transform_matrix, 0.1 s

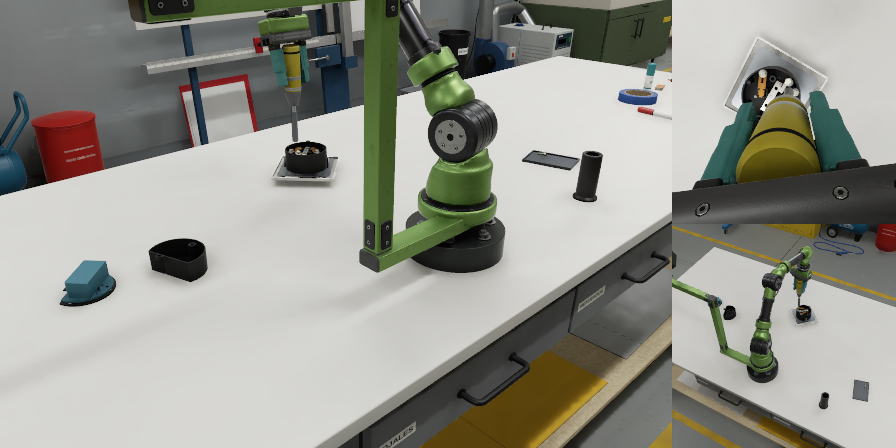R 443 7 988, -24 2 -97, 11 99 -1, 41. Camera -573 751 1269, 69 -58 -44, -65 -76 -2
matrix: -0.964 0.105 -0.245 0.443 0.104 0.994 0.019 0.007 0.245 -0.007 -0.969 0.988; gripper: 0.041

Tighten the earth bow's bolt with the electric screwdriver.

matrix: -0.972 0.106 -0.209 0.437 0.103 0.994 0.022 0.007 0.210 0.000 -0.978 0.987; gripper: 0.032
